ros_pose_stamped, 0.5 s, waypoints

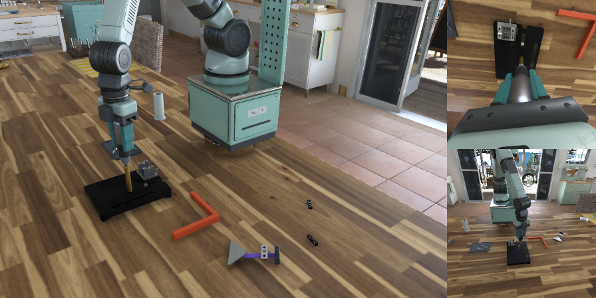R 429 101 176, 0 1 -100, -29 96 1, 34. Camera 705 935 613, -51 -71 -47, -81 58 1
pose: {position: {x: 0.4287, y: 0.1012, z: 0.1756}, orientation: {x: -0.144, y: 0.990, z: 0.003, w: 0.002}}
gripper: {position: 0.0340}

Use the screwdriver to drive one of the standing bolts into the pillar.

pose: {position: {x: 0.4267, y: 0.1005, z: 0.2368}, orientation: {x: -0.144, y: 0.990, z: 0.002, w: 0.001}}
gripper: {position: 0.0000}
